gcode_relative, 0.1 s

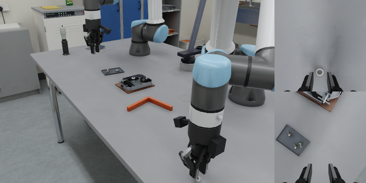R 497 -179 162, 0 -1 -100, 88 48 0, 32. L 585 632 44, -1 0 -100, -100 1 1, 26. Camera 982 944 498, -50 -75 -44, -83 55 -1

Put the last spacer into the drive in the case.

T2 G91 G1 X0.5 Y0.6 Z-4.3
